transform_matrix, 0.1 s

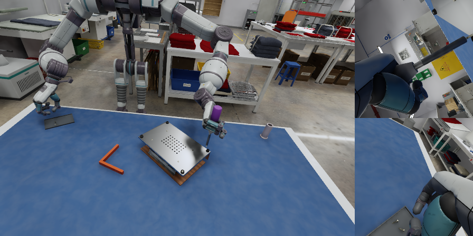R 567 -290 836, 0 0 -100, 88 -48 0, 1, tips 24 43 133, 27 74 136, 8 54 92. L 776 638 1008, 65 76 -2, -76 65 -8, 0, tips 48 -74 129, 29 -47 85, 8 -47 83. Base. Camera 1327 406 1461, -80 2 -60, -5 99 10
right matrix: 0.477 0.879 0.001 0.567 0.879 -0.477 0.000 -0.290 0.000 0.001 -1.000 0.836; gripper: 0.001; thumb: 0.024 0.043 0.133; index: 0.027 0.074 0.136; middle: 0.008 0.054 0.092
left matrix: 0.050 -0.756 0.653 0.776 -0.071 0.649 0.757 0.638 -0.996 -0.084 -0.021 1.008; gripper: 0.000; thumb: 0.048 -0.074 0.129; index: 0.029 -0.047 0.085; middle: 0.008 -0.047 0.083
base: 0.000 0.000 0.000

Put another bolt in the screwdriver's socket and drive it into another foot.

right matrix: 0.477 0.879 0.001 0.567 0.879 -0.477 0.000 -0.291 0.001 0.001 -1.000 0.836; gripper: 0.000
left matrix: 0.045 -0.756 0.653 0.778 -0.078 0.649 0.757 0.639 -0.996 -0.085 -0.029 1.009; thumb: 0.046 -0.078 0.128; index: 0.031 -0.056 0.071; middle: 0.008 -0.057 0.073
